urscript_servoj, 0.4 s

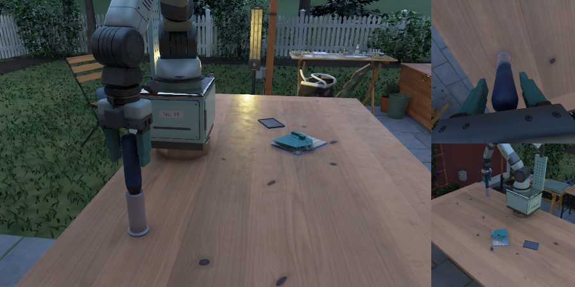R joints 75 37 -20 111 20 36 -6, -1 -484 948, 0 1 -100, 98 -21 0, 60. Camera 261 -1102 1241, -12 92 -38, 99 13 0
servoj([1.3028, 0.6395, -0.3569, 1.9341, 0.3519, 0.6323, -0.0991])
rq_move(92)

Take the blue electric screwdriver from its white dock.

servoj([1.3144, 0.6695, -0.3392, 1.9372, 0.3693, 0.5950, -0.1128])
